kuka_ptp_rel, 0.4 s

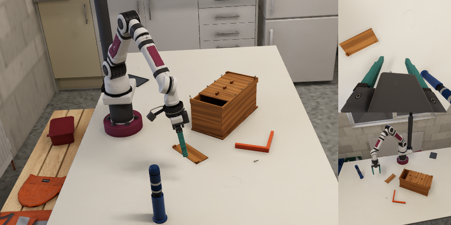R joints 54 33 99 -5 46 -81, 282 -360 123, 16 -9 -98, 16 -98 11, 62. Camera 363 -1603 975, -8 87 -49, 100 5 -8

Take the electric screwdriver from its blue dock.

PTP_REL {A1 9.06, A2 -3.01, A3 -7.89, A4 1.81, A5 7.40, A6 4.01}
